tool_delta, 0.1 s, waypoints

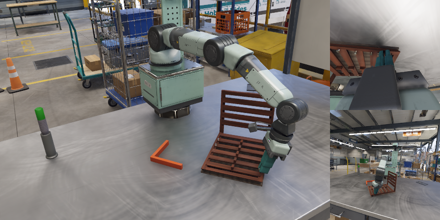R 299 617 765, -28 96 2, -7 0 -100, 6. Camera 656, -3 44 90, 100 6 0

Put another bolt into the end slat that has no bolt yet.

R500500500500500500497
